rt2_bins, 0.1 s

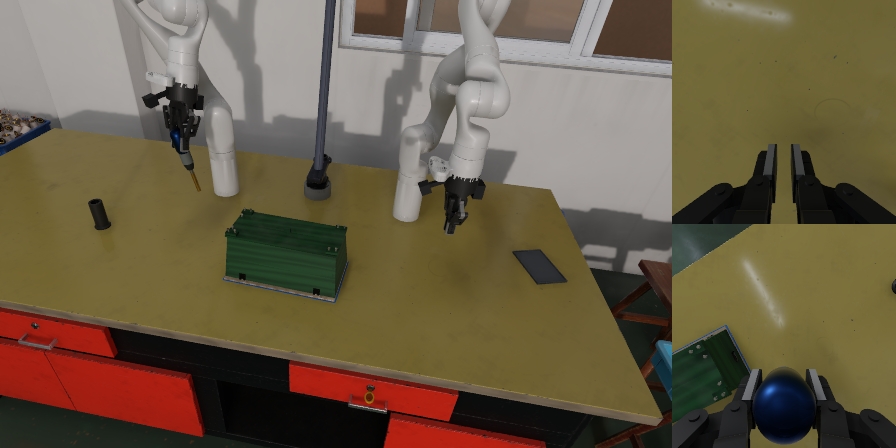R 384 -290 343, 24 -9 -97, -50 -86 -4, 35. L 432 422 232, 0 0 -100, -99 -17 0, 11. Camera 1310 262 809, -81 -11 -58, -17 98 5

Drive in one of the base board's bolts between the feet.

0 129 145 129 126 122 147 180 128 128 128 128 128 128 222
